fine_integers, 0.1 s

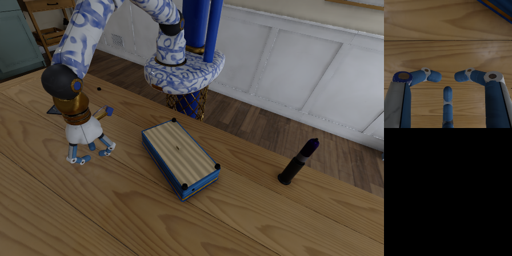R 628 98 103, 0 0 -100, 50 87 0, 28, tips 0 -22 132, 19 11 132, -19 11 133. Base. Camera 816 497 577, -67 -30 -68, -48 87 9
62826,9796,10316,-8103,-30331,5,2804,0,-2214,13213,1929,1099,13236,-1899,1055,13263,0,0,0

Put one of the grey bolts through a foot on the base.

62630,9231,10237,-8101,-30329,2,2168,0,-1764,13213,1579,949,13236,-1499,905,13263,3,-7,0
